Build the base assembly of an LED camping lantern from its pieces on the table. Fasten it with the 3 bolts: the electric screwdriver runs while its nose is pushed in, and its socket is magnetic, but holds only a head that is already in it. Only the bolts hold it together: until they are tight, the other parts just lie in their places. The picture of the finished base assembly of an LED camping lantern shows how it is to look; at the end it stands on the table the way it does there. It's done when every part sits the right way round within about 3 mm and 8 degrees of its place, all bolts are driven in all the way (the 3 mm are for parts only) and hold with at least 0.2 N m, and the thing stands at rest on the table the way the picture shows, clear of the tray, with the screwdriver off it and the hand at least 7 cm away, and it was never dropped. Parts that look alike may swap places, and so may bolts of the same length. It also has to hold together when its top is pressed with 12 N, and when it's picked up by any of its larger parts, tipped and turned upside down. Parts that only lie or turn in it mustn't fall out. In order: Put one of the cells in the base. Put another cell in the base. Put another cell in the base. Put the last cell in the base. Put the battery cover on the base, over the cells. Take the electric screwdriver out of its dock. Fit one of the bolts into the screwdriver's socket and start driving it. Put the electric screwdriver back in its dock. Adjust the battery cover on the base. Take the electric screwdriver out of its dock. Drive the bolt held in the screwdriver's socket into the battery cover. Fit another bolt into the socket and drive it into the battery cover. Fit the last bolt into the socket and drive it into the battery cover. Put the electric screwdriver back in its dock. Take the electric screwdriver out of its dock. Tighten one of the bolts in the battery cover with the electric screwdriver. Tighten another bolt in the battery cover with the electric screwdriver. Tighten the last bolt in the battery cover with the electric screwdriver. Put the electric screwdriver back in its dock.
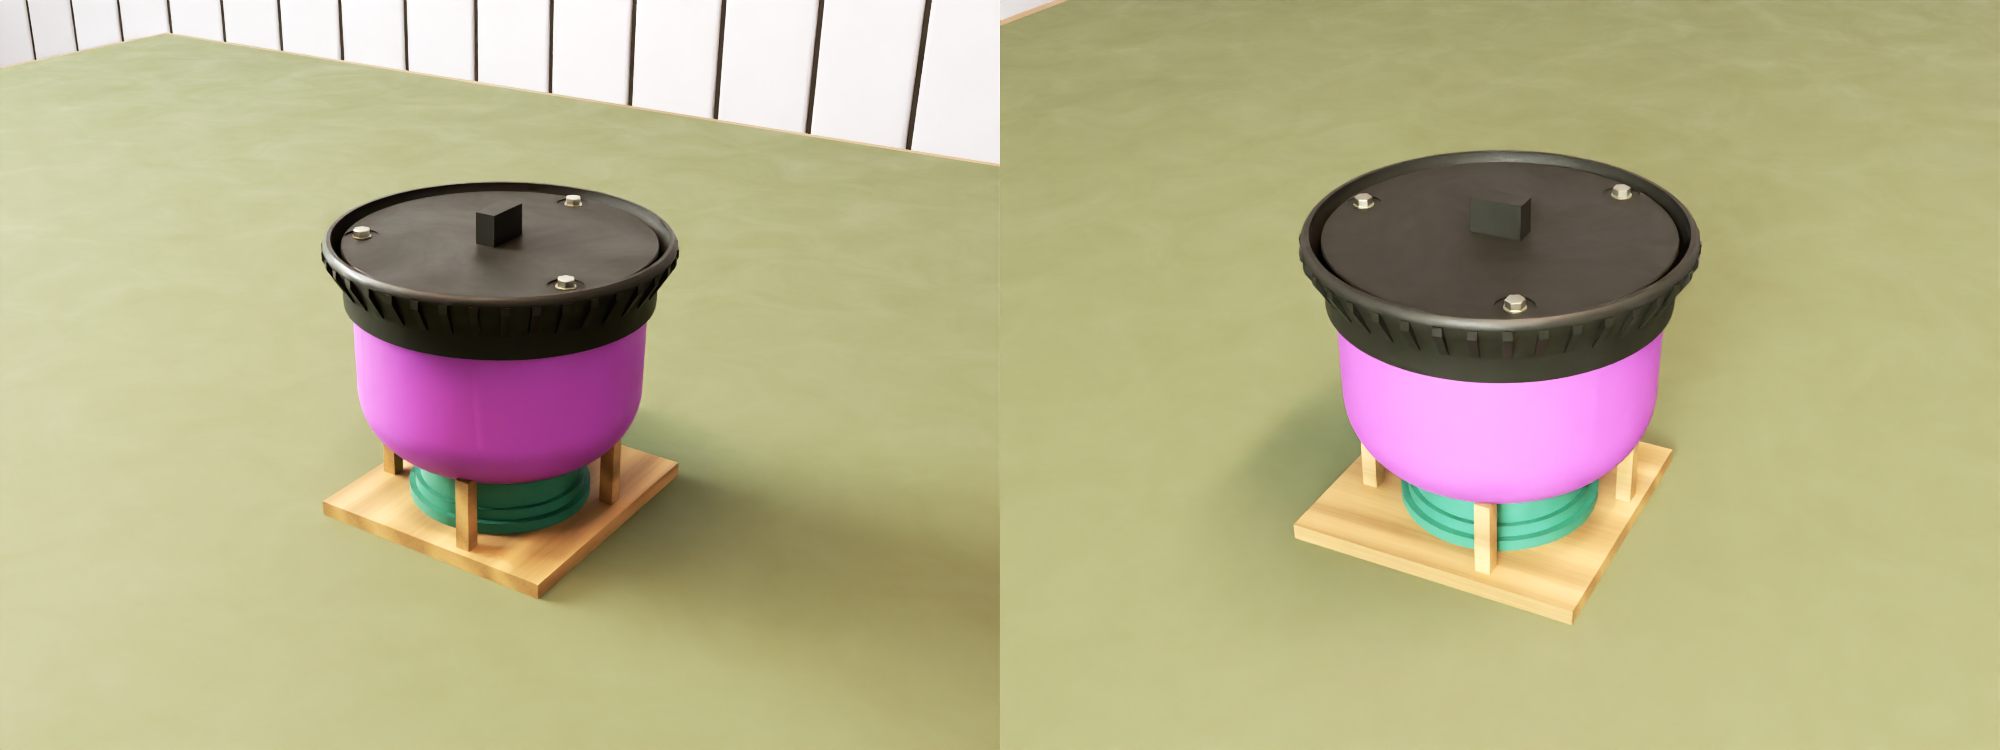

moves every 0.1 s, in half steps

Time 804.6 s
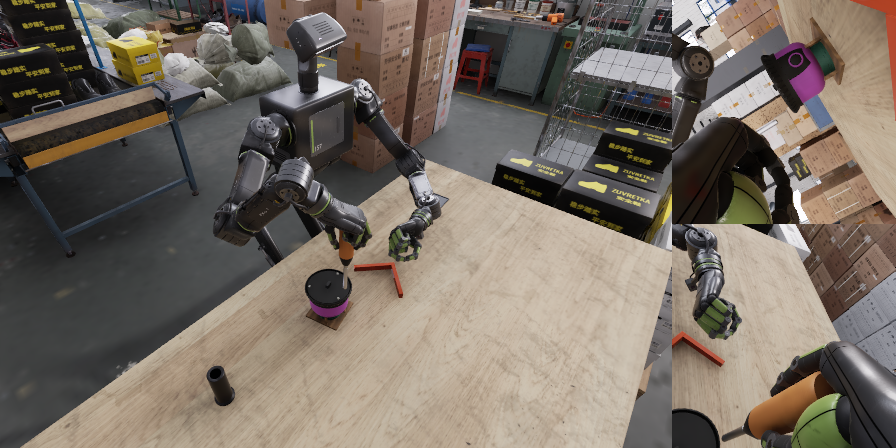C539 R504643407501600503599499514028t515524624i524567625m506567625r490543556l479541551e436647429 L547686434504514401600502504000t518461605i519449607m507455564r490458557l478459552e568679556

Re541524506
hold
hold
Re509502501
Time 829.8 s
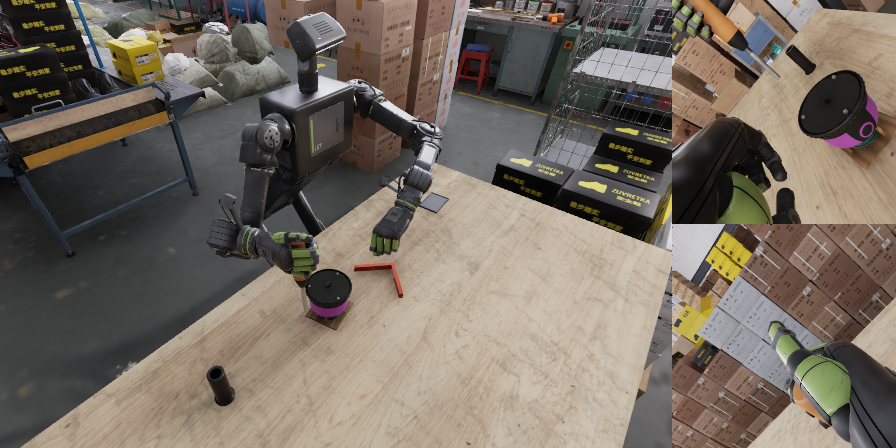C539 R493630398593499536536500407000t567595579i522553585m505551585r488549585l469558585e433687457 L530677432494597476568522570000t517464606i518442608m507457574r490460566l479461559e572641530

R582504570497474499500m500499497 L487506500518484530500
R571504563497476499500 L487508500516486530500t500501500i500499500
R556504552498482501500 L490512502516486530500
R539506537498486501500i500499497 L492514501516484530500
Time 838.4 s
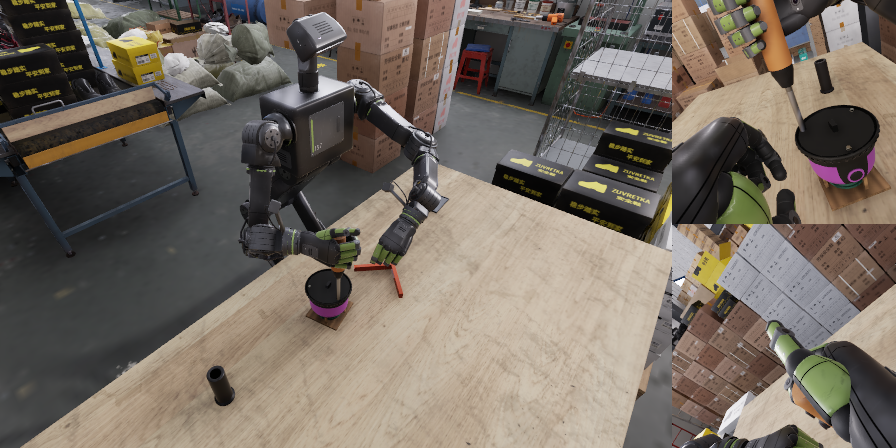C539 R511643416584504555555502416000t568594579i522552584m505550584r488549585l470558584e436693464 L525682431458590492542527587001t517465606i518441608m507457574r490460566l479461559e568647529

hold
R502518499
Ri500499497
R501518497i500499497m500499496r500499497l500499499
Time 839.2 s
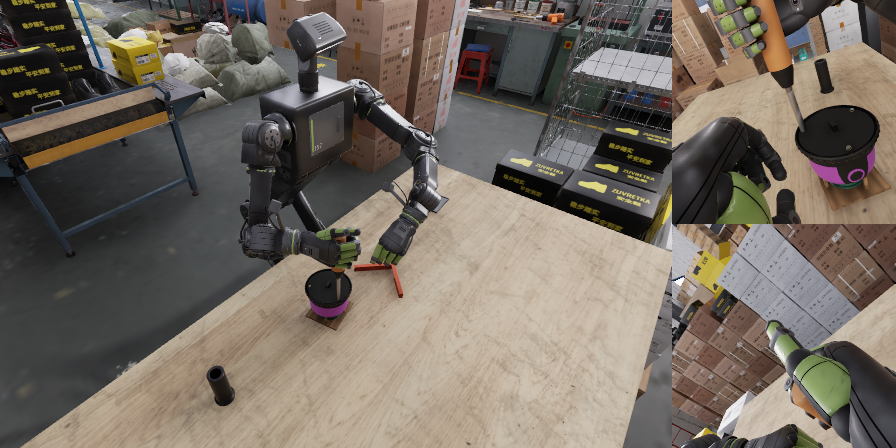C539 R511643416584504555555502416000t569594579i522552584m505550584r488548584l470558584e436693463 L525682431458590492542527587001t517465606i518441608m507457574r490460566l479461559e568647529

hold
hold
hold
hold
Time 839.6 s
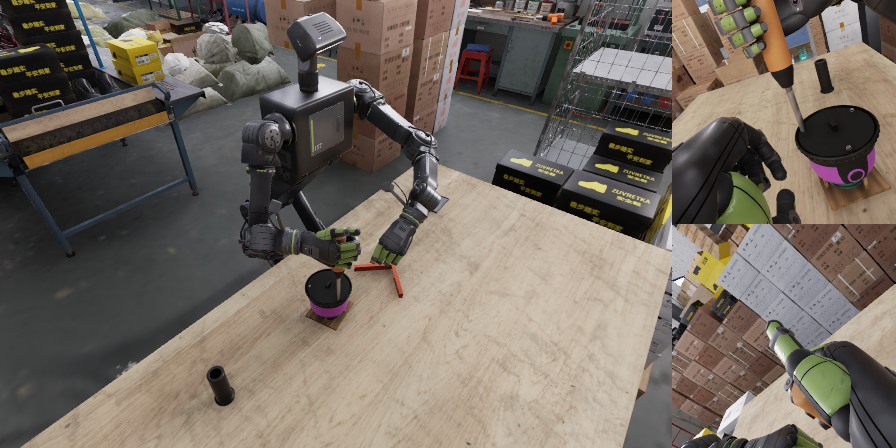C539 R511643416584504555555502416000t569594579i522552584m505550584r488548584l470558584e436693464 L525682431458590492542527587001t517465606i518441608m507457574r490460566l479461559e568647529

hold
hold
hold
R499510498
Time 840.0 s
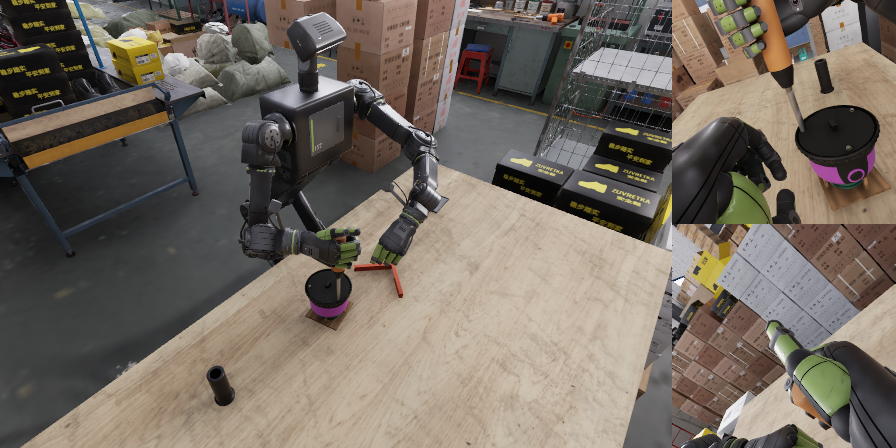C539 R511643416584504555555502416000t569594579i522552584m505550584r488548584l470558584e436693464 L525682431458590492542527587001t517465606i518441608m507457574r490460566l479461559e568647529

R499500496
R500494496
R501492497
R501494502
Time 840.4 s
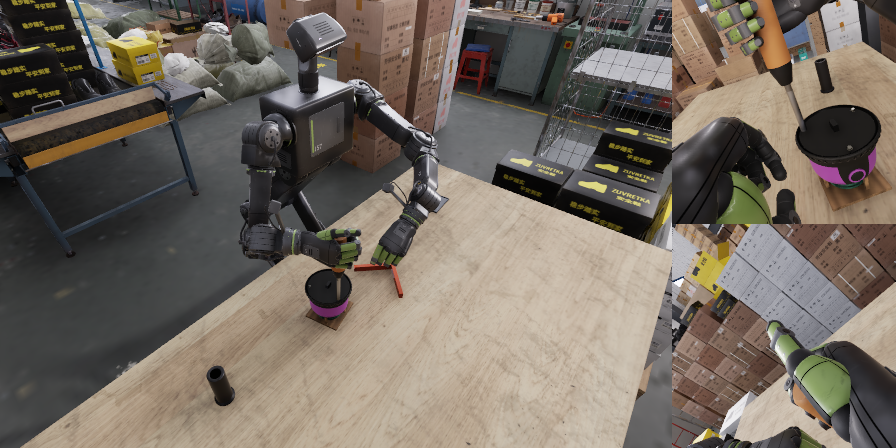C539 R511642415584503555555504416000t568594579i522552584m505549584r488548584l470557584e437692462 L525683431458590492542527587001t517465606i518441608m507457574r490460566l479461559e568647529

hold
Rl500499499
hold
hold
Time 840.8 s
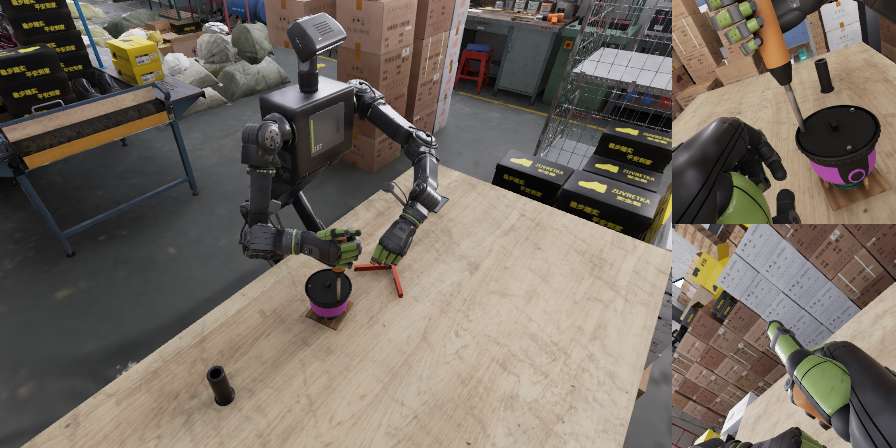C539 R511642415584502555555504416000t568594579i522552584m505549584r488548584l470557584e437692462 L525682431458590492542527587001t517465606i518441608m507457574r490460566l479461559e569647529

hold
hold
hold
hold
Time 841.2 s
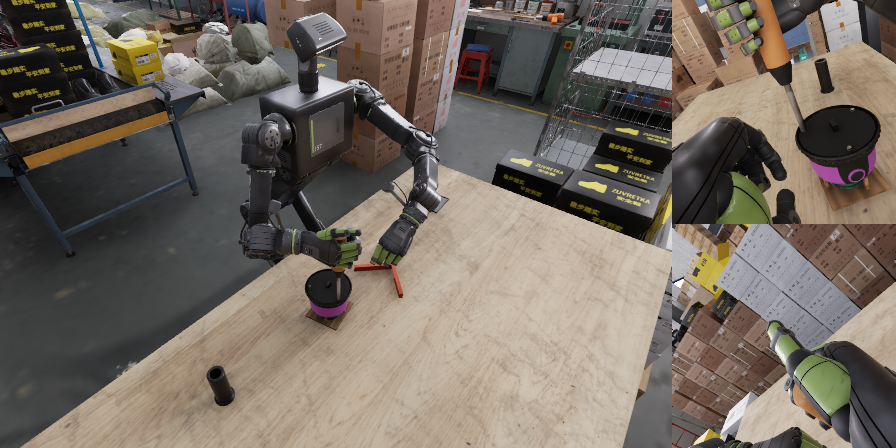C539 R511642415584503555555504416000t568594579i522552584m505549584r488548584l470557584e437692462 L525682431458590492542527587001t517465606i518441608m507457574r490460566l479461559e569647529

hold
hold
hold
hold
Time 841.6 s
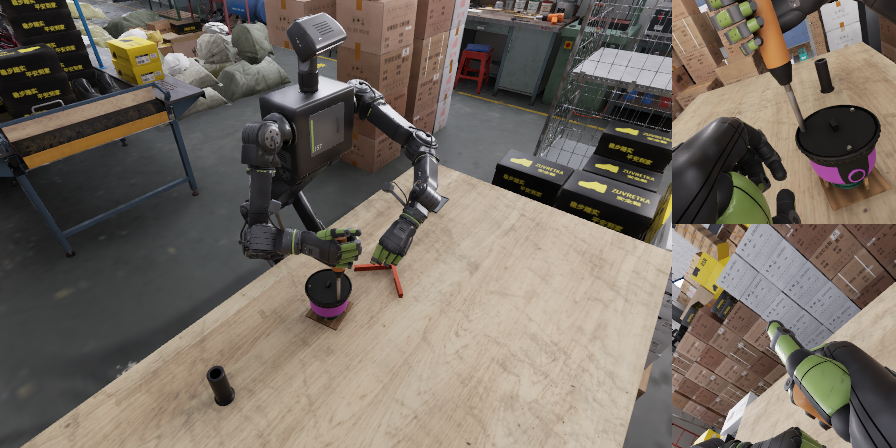C539 R511642415584503555555504416000t568594579i522552584m505549584r488548584l470557584e437692462 L525683431458590492542527587001t517465606i518441608m507457574r490460566l479461559e569647529

hold
hold
hold
hold
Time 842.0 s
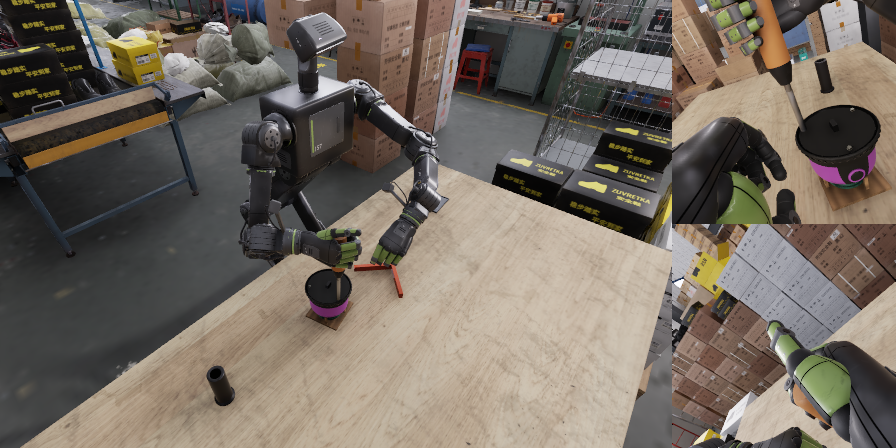C539 R511642415584503555555504416000t568594579i522552584m505549584r488548584l470557584e437692462 L525683431458590492542527587001t517465606i518441608m507457574r490460566l479461559e569647529

hold
hold
hold
hold
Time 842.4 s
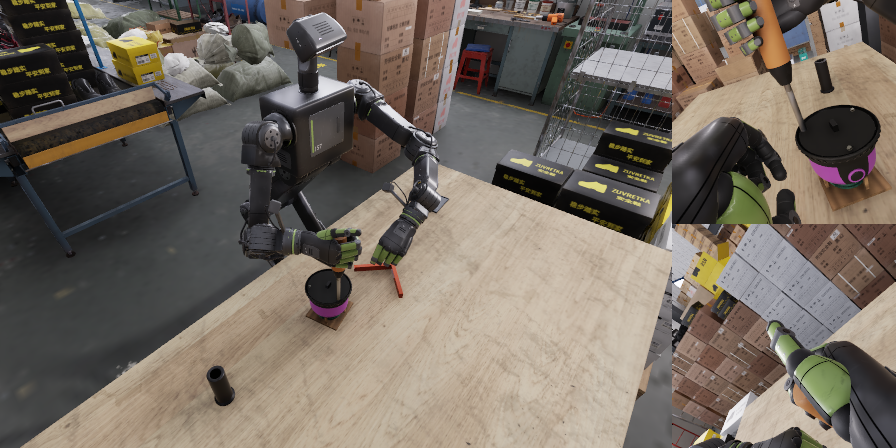C539 R511642415584503555555504416000t568594579i522552584m505549584r488548584l470557584e437692462 L525683431458590492542527587001t517465606i518441608m507457574r490460566l479461559e569647529

hold
hold
hold
hold
